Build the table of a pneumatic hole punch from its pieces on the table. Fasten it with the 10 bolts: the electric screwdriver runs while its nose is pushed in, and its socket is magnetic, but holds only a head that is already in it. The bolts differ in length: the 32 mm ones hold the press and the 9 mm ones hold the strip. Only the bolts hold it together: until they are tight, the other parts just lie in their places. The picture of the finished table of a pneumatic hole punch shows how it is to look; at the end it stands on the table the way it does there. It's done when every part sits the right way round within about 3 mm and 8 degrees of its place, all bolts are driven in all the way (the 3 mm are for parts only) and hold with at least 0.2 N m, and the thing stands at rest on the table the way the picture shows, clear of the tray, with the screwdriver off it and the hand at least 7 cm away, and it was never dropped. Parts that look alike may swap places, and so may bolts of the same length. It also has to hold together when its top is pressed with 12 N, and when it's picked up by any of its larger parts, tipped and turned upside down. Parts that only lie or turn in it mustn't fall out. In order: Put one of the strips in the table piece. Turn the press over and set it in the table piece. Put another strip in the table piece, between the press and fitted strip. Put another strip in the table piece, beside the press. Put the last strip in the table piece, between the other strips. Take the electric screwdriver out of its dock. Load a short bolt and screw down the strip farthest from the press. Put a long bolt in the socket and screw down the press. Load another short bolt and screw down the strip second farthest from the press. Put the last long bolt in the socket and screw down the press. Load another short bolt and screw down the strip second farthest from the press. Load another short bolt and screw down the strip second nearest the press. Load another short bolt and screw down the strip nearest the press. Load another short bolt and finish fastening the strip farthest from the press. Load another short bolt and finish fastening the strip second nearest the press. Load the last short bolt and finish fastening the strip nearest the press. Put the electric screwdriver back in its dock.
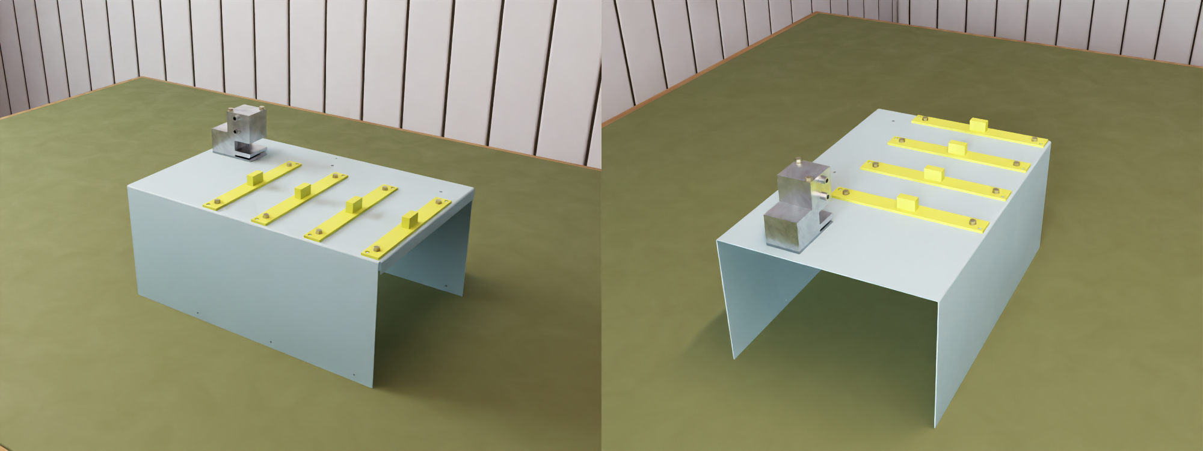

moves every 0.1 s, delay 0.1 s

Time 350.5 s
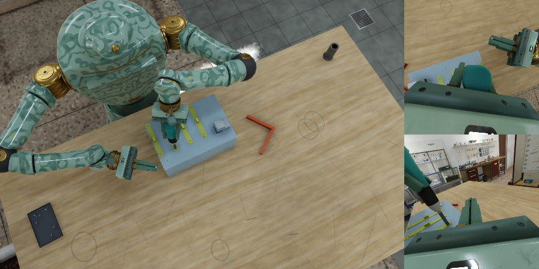C572 R459786315599503483483500401002e336761318 L472772339497587451400502508033e533752396

hold
hold
hold
hold
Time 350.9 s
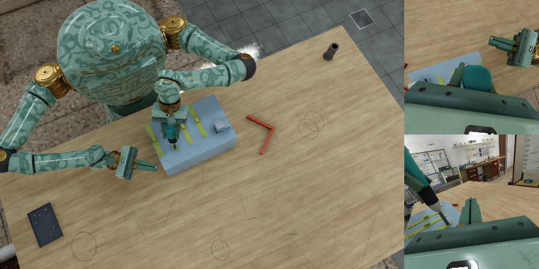C572 R459786315599503483483500401002e336761318 L472772339497587451400502508033e533751396

hold
hold
hold
hold
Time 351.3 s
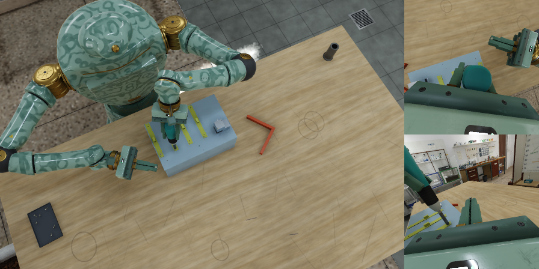C572 R458786315599503483483500401002e336761318 L472772339498587451400502508033e533751396

hold
hold
hold
hold
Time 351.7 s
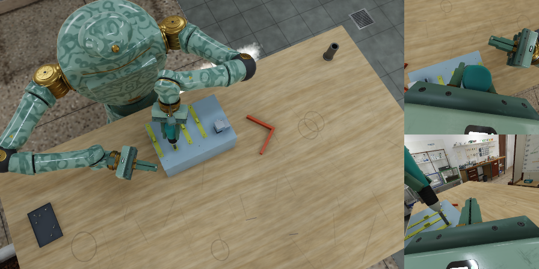C572 R458786315599503483483500401002e336761318 L472772339497587451400502508033e533751396

L498504500
hold
hold
hold
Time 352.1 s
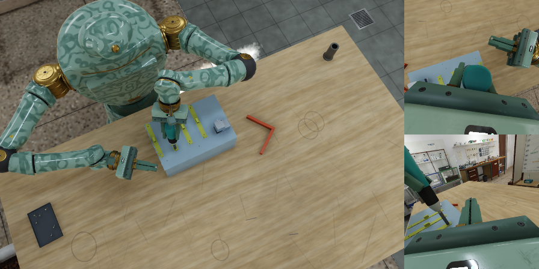C572 R459786315599503483483500401002e336761318 L472772339498587451400502508033e533751396

hold
hold
hold
hold
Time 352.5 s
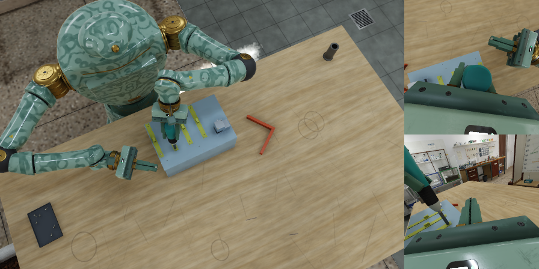C572 R459786315599503483483500401002e336761318 L472772339497587450400502508033e533752396

hold
hold
hold
hold
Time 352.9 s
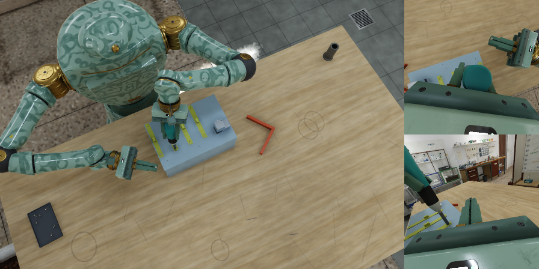C572 R458786315599503483483500401002e336761318 L472772339497587451400502508033e533752396

hold
hold
hold
hold
